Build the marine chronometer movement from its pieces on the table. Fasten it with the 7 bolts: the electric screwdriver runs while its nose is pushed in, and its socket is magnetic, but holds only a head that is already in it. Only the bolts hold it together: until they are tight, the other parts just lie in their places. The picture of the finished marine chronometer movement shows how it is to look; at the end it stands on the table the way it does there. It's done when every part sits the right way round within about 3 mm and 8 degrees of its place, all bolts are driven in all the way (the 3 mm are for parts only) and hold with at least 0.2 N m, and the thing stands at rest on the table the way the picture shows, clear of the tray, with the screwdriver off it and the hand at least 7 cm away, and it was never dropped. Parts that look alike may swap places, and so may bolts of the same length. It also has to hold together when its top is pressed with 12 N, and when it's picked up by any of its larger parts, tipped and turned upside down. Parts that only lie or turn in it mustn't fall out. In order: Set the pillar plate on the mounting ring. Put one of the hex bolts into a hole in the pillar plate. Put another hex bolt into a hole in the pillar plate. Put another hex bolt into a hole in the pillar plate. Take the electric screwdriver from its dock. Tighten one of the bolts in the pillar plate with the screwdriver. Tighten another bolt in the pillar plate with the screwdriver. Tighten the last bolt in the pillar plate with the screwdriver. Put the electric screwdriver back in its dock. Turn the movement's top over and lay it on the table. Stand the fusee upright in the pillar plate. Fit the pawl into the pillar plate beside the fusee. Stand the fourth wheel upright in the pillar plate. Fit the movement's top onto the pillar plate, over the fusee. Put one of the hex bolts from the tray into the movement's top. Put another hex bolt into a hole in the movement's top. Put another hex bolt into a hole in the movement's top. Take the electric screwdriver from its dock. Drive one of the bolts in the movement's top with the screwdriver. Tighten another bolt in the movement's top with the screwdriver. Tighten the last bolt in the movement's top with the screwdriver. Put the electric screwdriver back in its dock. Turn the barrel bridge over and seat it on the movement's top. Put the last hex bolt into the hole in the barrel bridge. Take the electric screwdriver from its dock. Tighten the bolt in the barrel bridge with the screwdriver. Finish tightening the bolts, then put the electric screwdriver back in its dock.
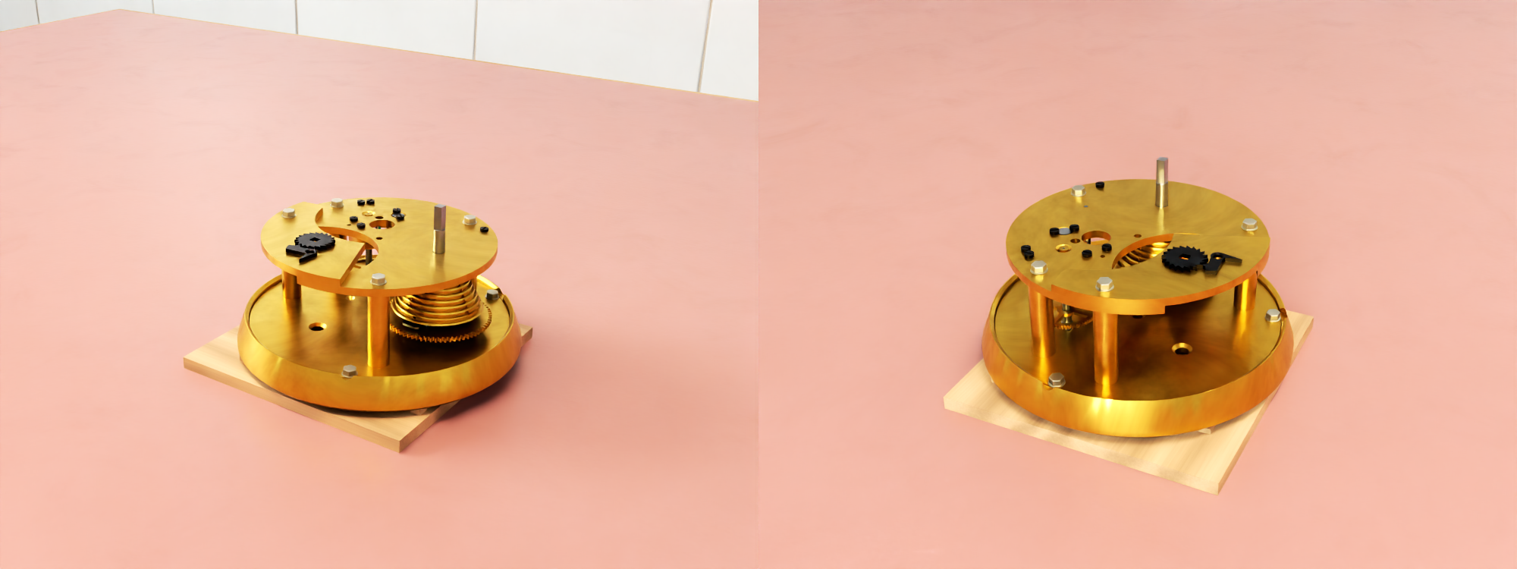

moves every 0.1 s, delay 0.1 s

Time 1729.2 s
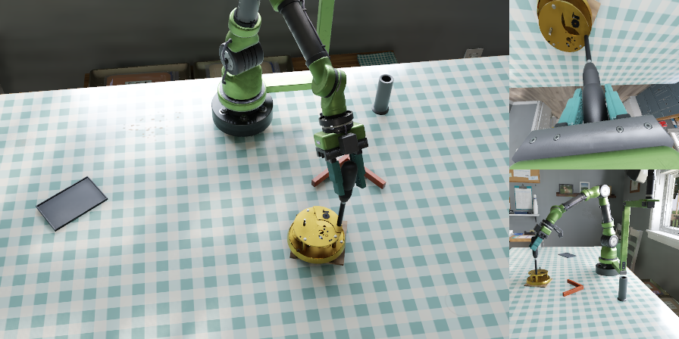C550 R549751448523581446592500539039e500674541

R499490497
R497487490
R496492485
R495499483
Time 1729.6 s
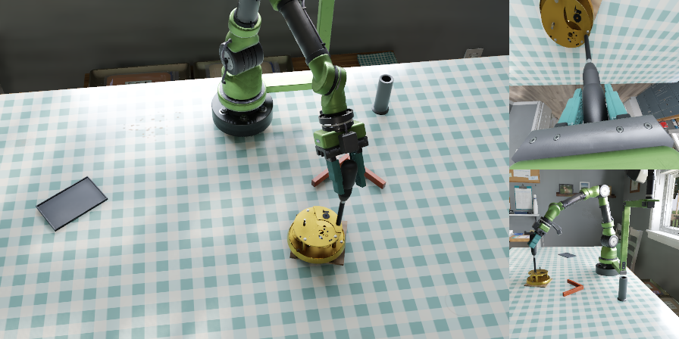C550 R548747444523582447592500539039e500674539

R495503485
R497506491
R499507498
R500506500
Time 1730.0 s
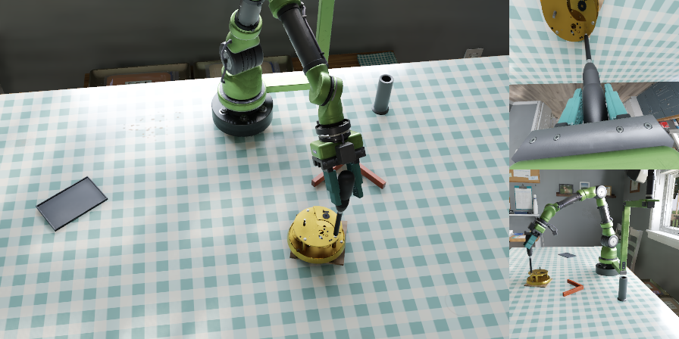C550 R547750440523582447592500539039e502675536

R500505500
R500503500
R500504500
R500505500
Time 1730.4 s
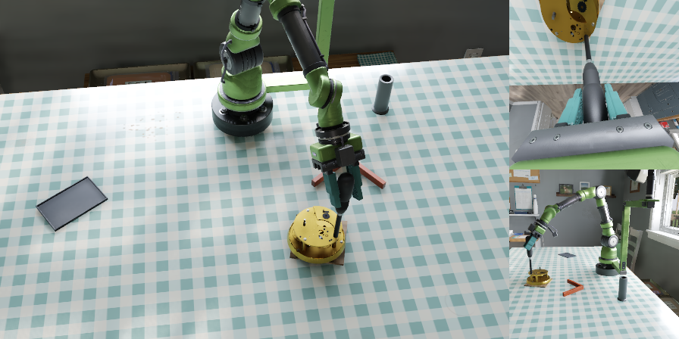C550 R547751440523582447592500539039e502676535

R500506500
R500506500
R500506500
R500506501
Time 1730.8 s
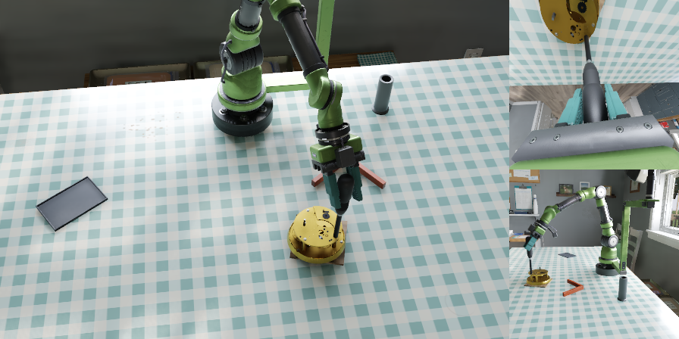C550 R547752440523582447592500539039e502676535

hold
R500505500
hold
hold
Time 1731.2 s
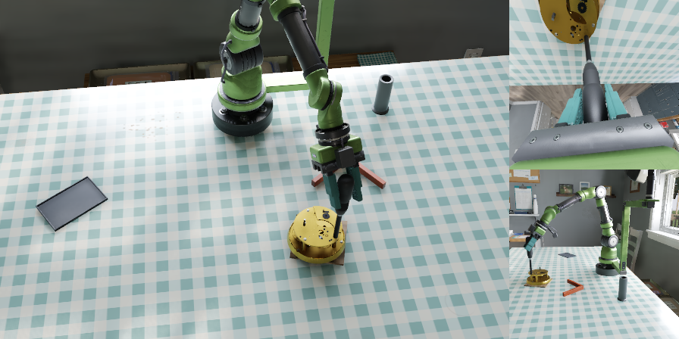C550 R547752440523582447592500540039e502676535

hold
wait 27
R500504501
R500501501
R501498501
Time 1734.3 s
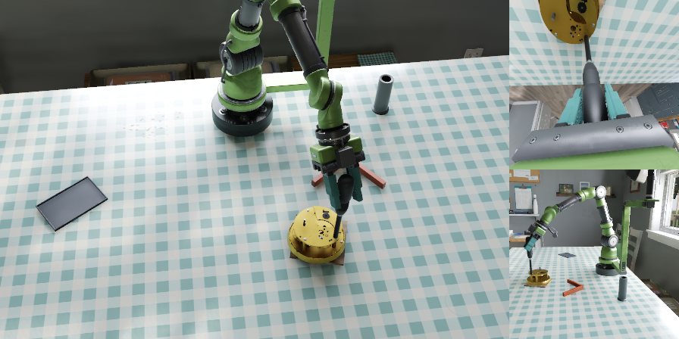C550 R547752440523582447592500539039e502676535

R501493500
R502489502
R503486506
R504492511
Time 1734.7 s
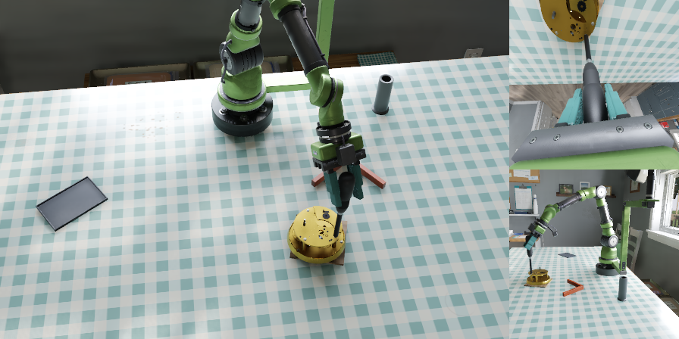C550 R547749440523582447592500539039e501675537

R504497516
R504501516
R504504511
R502506505
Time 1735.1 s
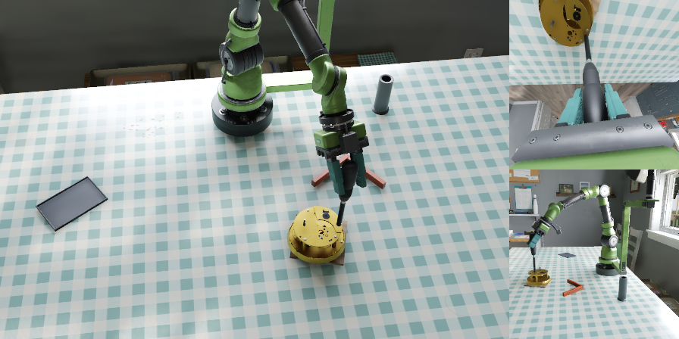C550 R549748446523582447592500539039e500674541

R500505502
R500504501
R501503501
R501502501
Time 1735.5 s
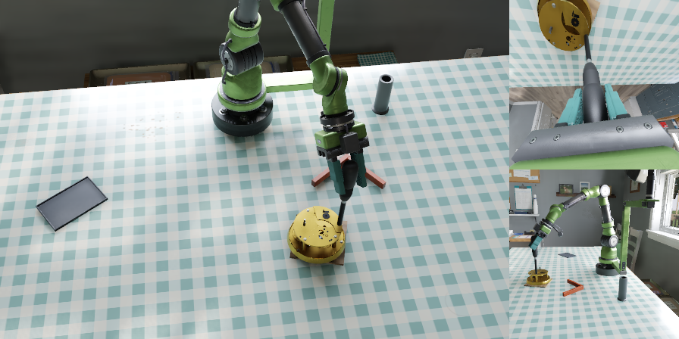C550 R549750447523582447592500539039e500674541

R501504500
R500505500
R500506500
R500506500
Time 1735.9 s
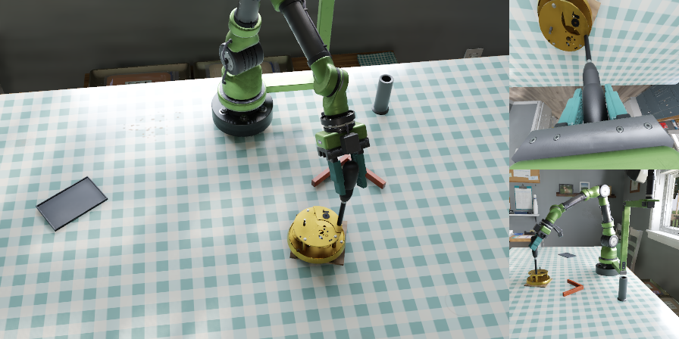C550 R549750447522582447592501540039e500674540

R500506500
hold
hold
hold
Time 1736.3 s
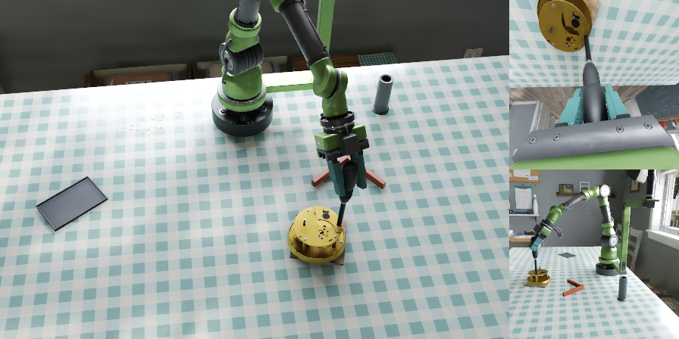C550 R549751447523582447591501541039e500674540

hold
hold
hold
hold
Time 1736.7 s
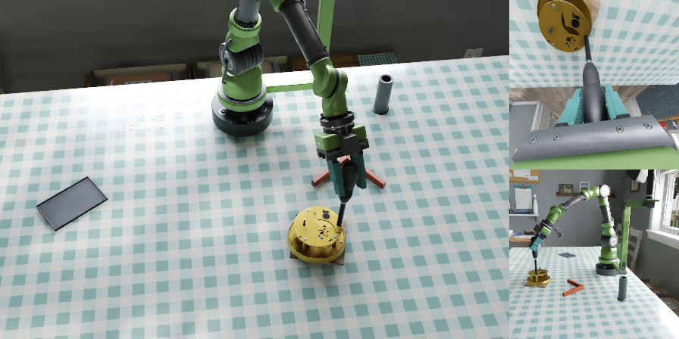C550 R549751447523582447592500540039e500674540

hold
hold
hold
hold
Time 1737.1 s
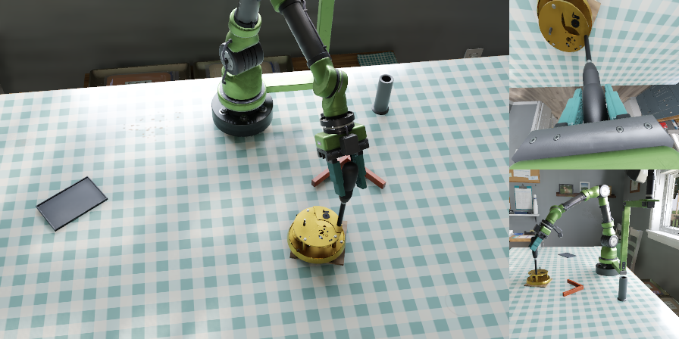C550 R549751447523582447592500540039e501674540

hold
hold
hold
hold
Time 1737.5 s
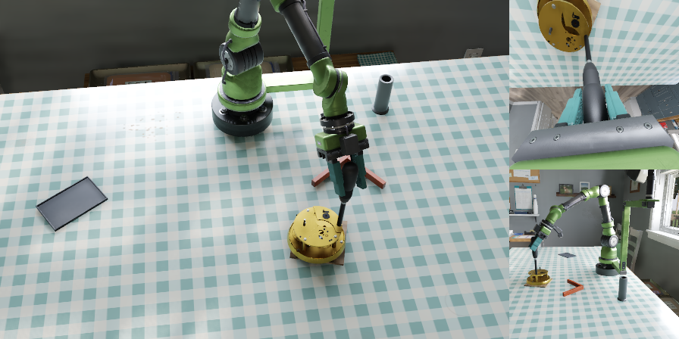C550 R549751447523582447592500540039e501674540

hold
hold
hold
hold
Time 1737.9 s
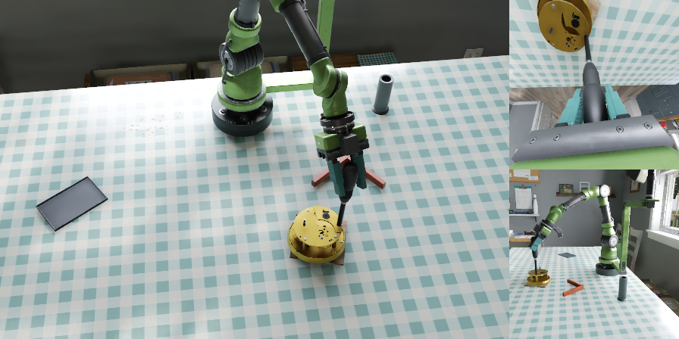C550 R549751447522582447592500540039e501674540

hold
hold
hold
hold
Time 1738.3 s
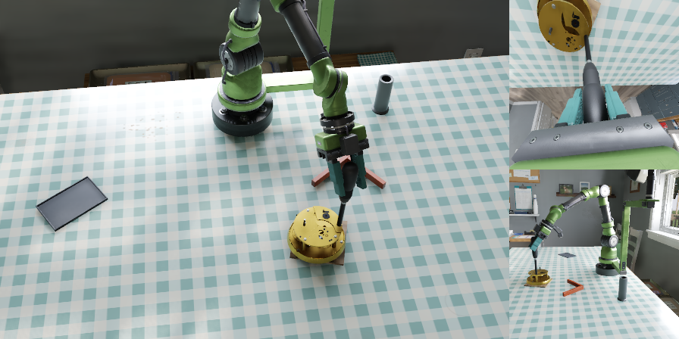C550 R549751447522582447592500540039e501674540

hold
hold
hold
hold
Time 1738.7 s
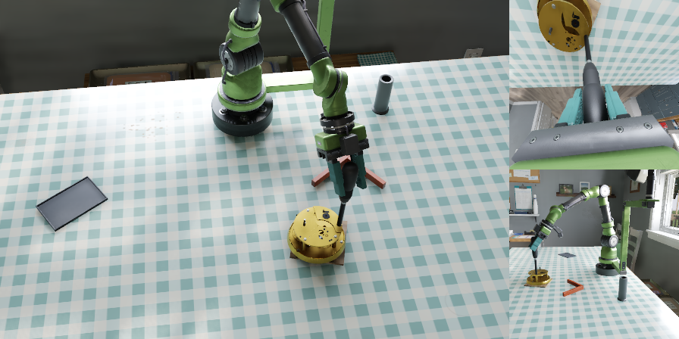C550 R549751447522582447592500540039e501674540

hold
hold
hold
hold
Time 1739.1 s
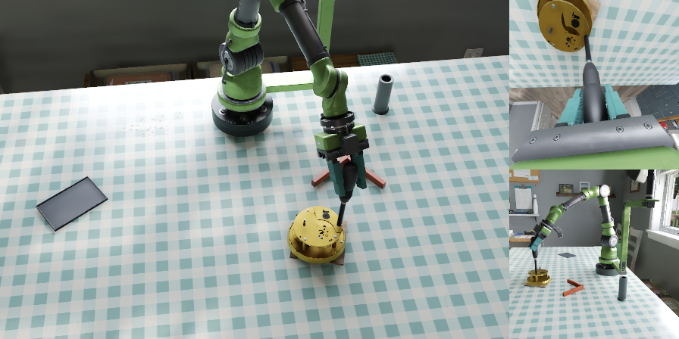C550 R549751447522582447592500540039e501674540

hold
hold
hold
hold
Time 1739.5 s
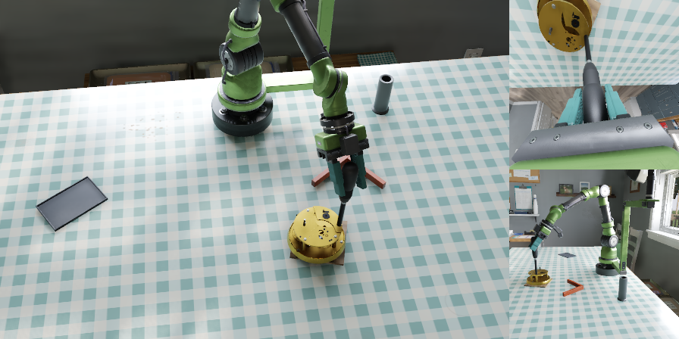C550 R549751447523582447592500540039e501674540

hold
hold
hold
hold
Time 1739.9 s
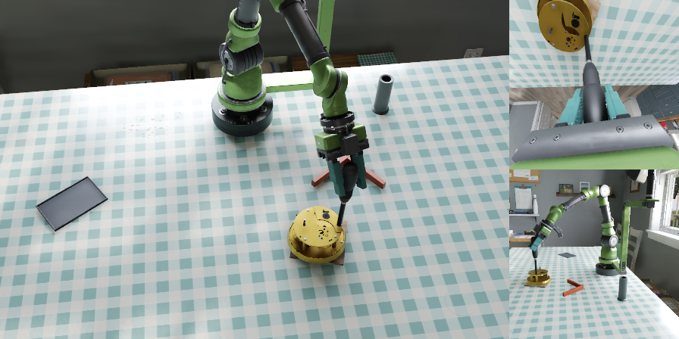C550 R549751447523582447592500540039e501674540

hold
hold
hold
hold
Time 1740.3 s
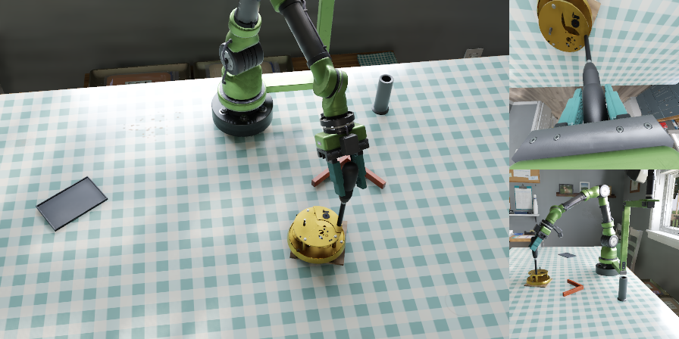C550 R549751447523582447592500540039e501674540

hold
hold
hold
hold
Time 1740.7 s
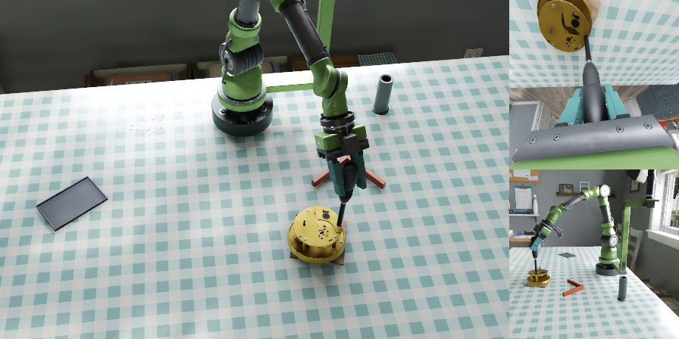C550 R549751447523582447592500540039e501674540

hold
hold
hold
hold
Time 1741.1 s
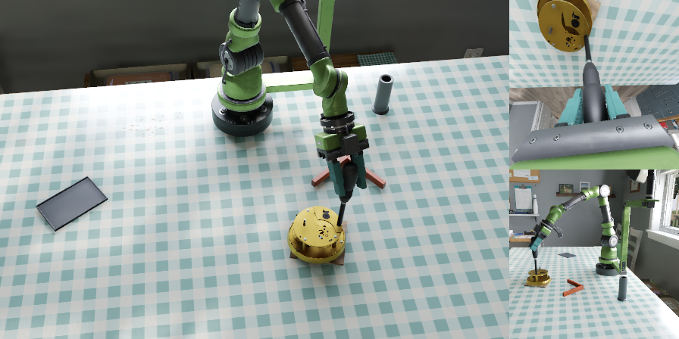C550 R549751447523582447592500540039e501674540

hold
hold
hold
hold
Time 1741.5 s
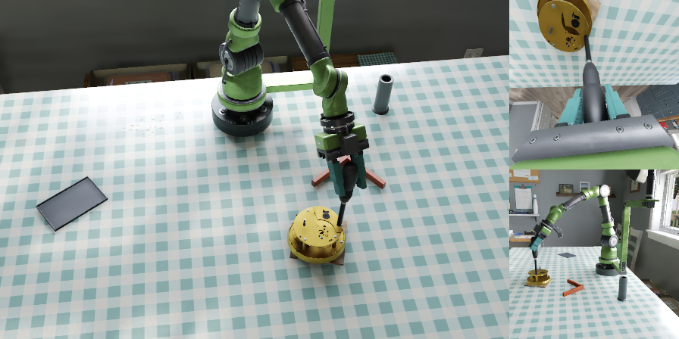C550 R549751447523582447592500540039e501674540

hold
hold
hold
hold
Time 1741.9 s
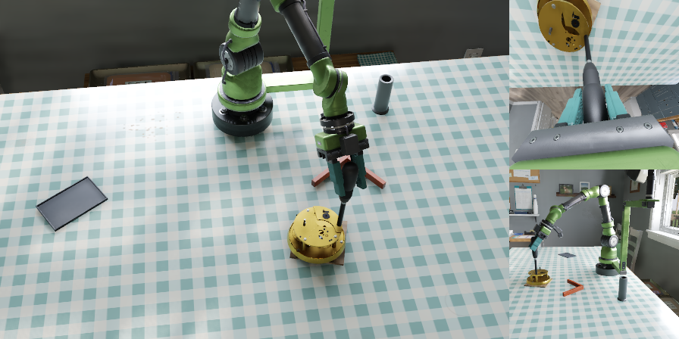C550 R549751447523582447592500540039e501674540

hold
hold
hold
hold
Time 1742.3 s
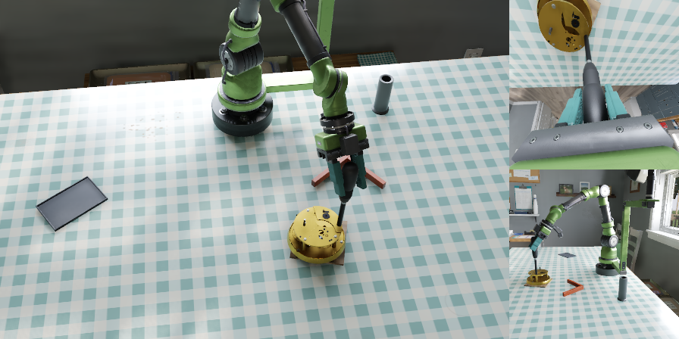C550 R549751447523582447592500540039e501674540

hold
hold
hold
hold
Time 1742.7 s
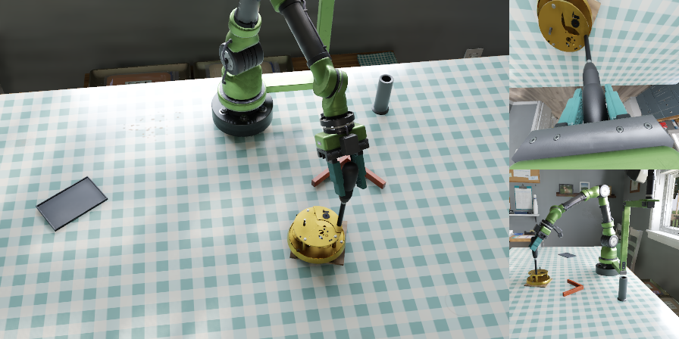C550 R549751447523582447592500540039e501674540

hold
hold
hold
hold
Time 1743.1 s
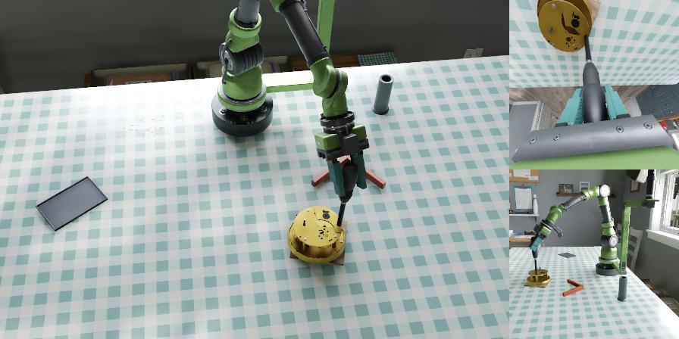C550 R549751447523582447592500540039e501674540

hold
R500502501
R500499501
R500495500
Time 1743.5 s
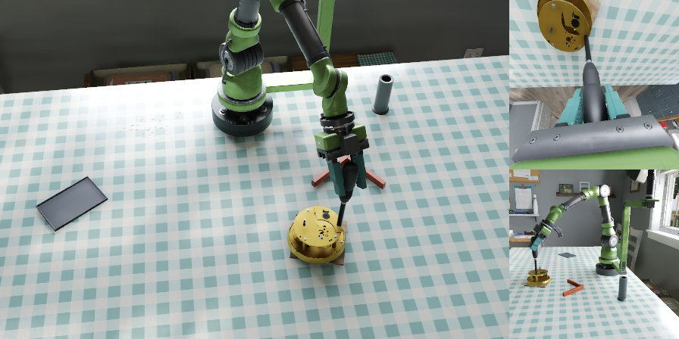C550 R549751447523582447592500540039e500674540

R499491498
R497488492
R495492486
R494498484
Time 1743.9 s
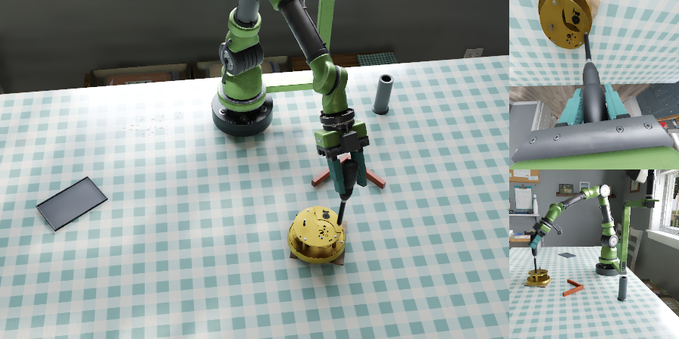C550 R549748446523582447592500539039e500674540

R495502485
R497505490
R499507496
R500506499
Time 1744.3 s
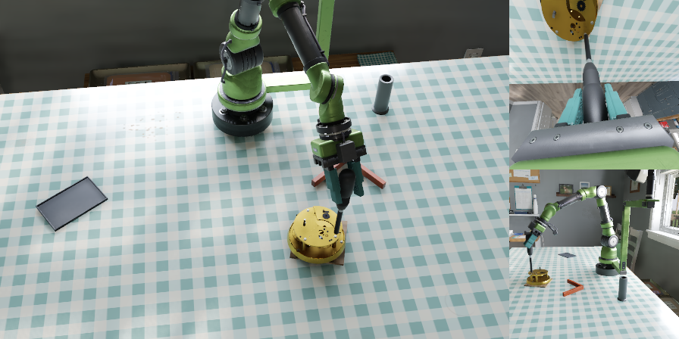C550 R547749440523582447592500539039e501675536

R500505501
R500504501
R499503501
R499505501
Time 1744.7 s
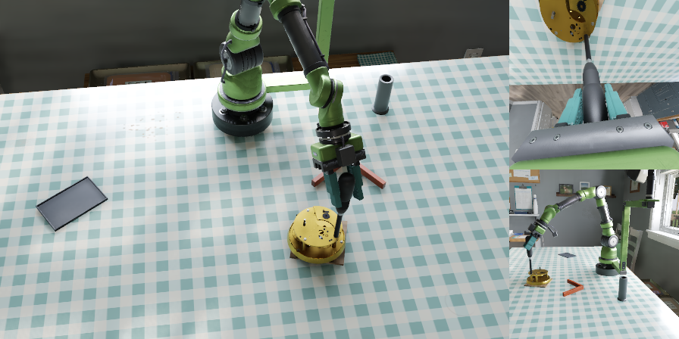C550 R547751440523582447592500539039e502676535

R500506501
R500506500
R500507500
hold
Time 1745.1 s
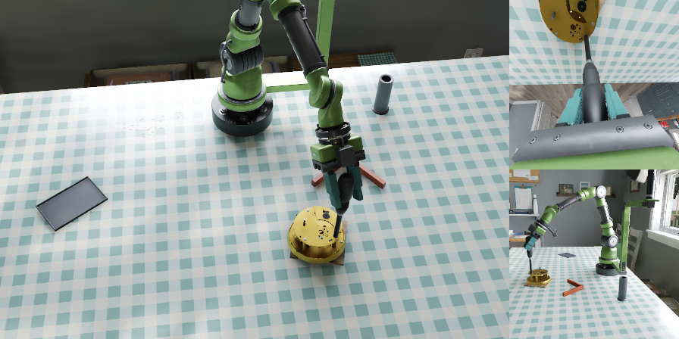C550 R547752440523582447592500540039e502676535

R500505501
hold
hold
hold
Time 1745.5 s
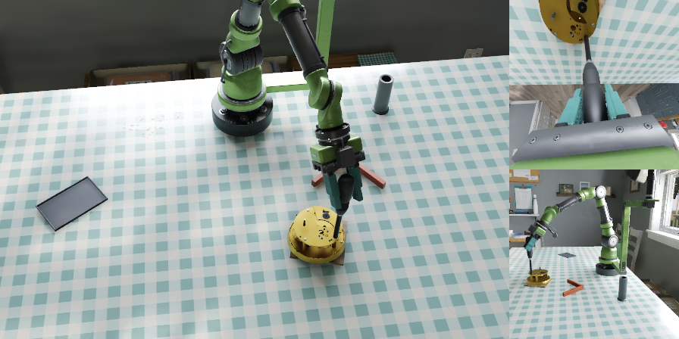C550 R547752440523581447592500540039e502676535

hold
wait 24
R500503500
R500501500
R500497500
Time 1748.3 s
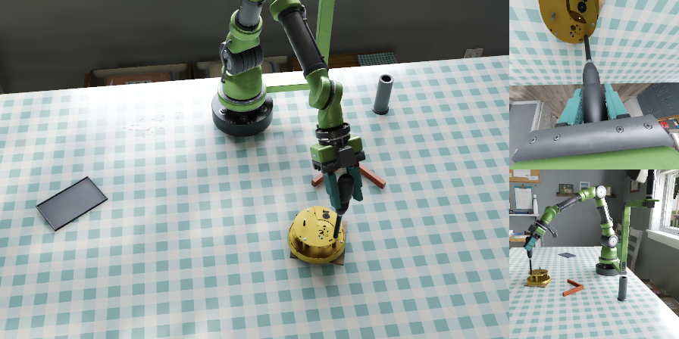C550 R547751440523582447592500540039e502676535

R500491501
R501487504
R503487508
R505492513
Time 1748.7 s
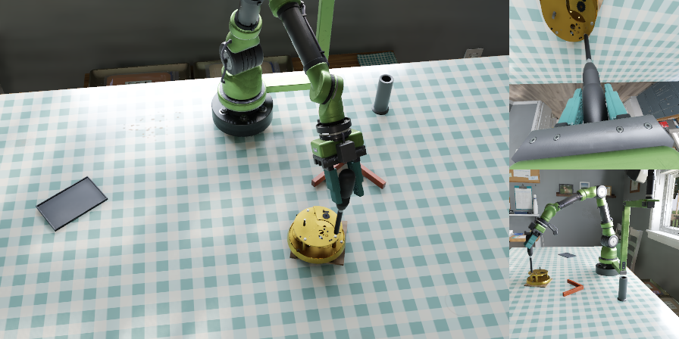C550 R547747441523582447592500539039e501675537

R506497517
R505502514
R503506508
R501506503
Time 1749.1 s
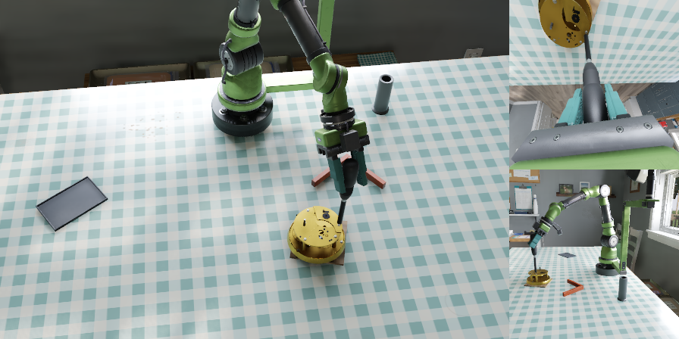C550 R549748447523582447592500539039e500674541

R501506502
R501504501
R500503500
R500503500
